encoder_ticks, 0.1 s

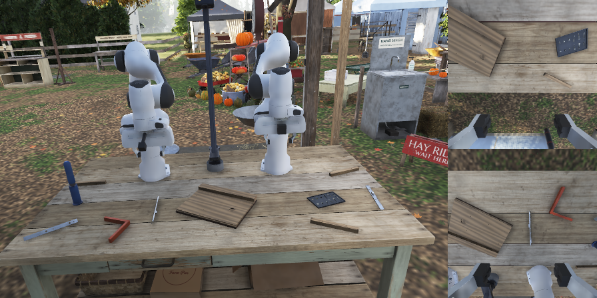R joints 8 -11 6 130 1 61 14, 529 -235 339, 0 0 -100, 0 -100 0, 80. L joints 5 -19 4 135 1 63 8, 500 289 353, 0 0 -100, 0 100 0, 80. Camera 1645 69 798, -93 -1 -38, 1 100 -5
2143,1923,2120,3527,2064,2742,2206,80,2101,1837,2096,3588,2065,2767,2139,80

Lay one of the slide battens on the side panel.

2147,1924,2121,3527,2070,2740,2197,80,2099,1840,2095,3592,2064,2759,2142,80
